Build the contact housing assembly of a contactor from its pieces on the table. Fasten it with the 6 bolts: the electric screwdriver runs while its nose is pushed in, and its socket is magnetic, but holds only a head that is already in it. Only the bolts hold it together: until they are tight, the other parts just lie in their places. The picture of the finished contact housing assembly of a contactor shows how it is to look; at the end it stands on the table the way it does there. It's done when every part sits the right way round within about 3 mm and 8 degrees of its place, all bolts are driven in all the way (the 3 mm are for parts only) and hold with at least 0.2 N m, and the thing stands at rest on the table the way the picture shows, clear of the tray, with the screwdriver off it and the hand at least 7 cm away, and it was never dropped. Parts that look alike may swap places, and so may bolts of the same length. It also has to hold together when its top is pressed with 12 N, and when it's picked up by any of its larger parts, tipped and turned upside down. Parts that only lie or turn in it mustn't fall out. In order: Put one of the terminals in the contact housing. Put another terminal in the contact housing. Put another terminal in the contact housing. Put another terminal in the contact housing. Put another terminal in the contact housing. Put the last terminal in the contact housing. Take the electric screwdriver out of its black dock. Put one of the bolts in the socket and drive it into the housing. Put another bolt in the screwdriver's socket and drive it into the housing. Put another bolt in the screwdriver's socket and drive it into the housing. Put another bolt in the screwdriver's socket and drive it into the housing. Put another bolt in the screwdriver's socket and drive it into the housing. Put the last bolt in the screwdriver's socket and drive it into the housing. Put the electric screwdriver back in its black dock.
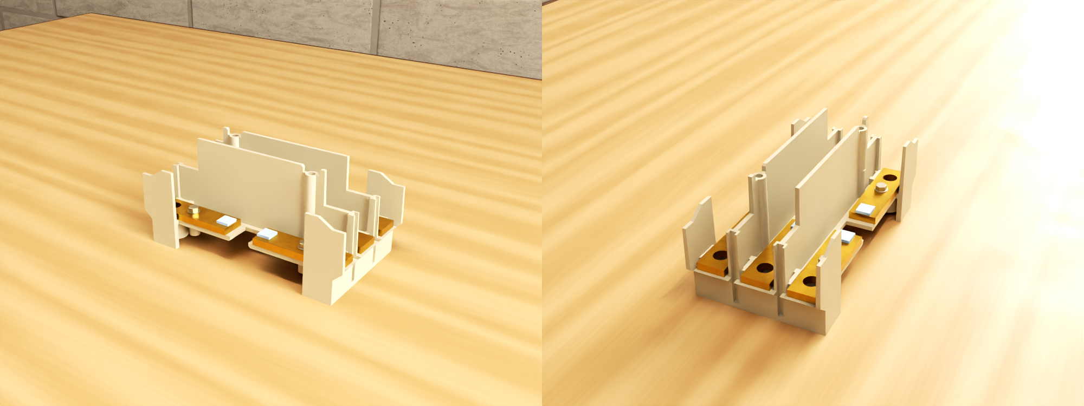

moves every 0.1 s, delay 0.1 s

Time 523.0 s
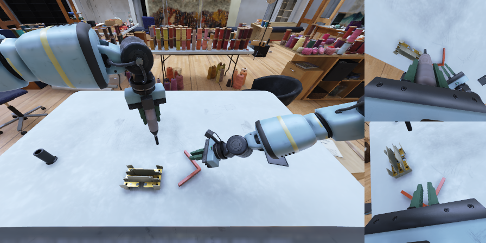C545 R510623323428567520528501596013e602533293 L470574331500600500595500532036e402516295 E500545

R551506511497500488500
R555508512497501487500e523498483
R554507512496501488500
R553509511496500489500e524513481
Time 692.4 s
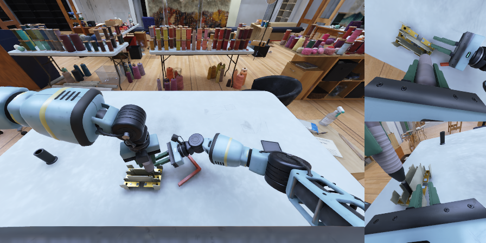C545 R465629319409534476474500597017e575588290 L465605306500600500595500532036e392529294 E500545

L501491499
L501483499
L501473500e499483496
L499468501
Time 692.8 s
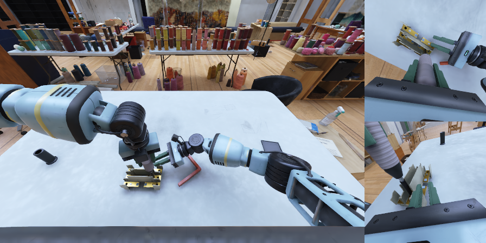C545 R465629319409533476474500597017e575588290 L465601305500600500595500532036e391527293 E500545

R501501500 L499465505
R501498500 L500464512
R501491500 L503468520
R500483500 L507475530
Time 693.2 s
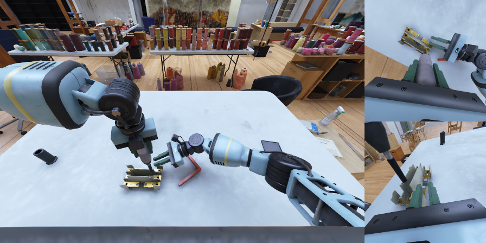C545 R465629318409534476474500597017e575587290 L465587308500600500595500532036e391520291 E500545

R503479500500500499503 L509480538e518492508
R509480501501500498500 L508484543
R520484503502500496496 L507487539
R532492503503499494500 L504492527
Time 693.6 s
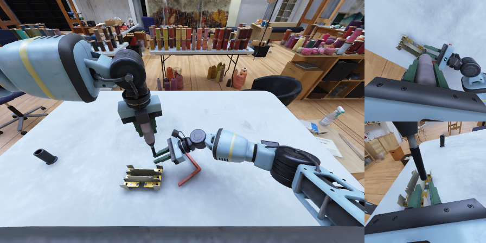C545 R467621319410536476475500597020e579582292 L468578323500600499595500532036e397517294 E500545

R543497503504499492495e532477500 L502494515
R549503502505499490500 L501497506
R551505503505498490500
R552508504504498490500
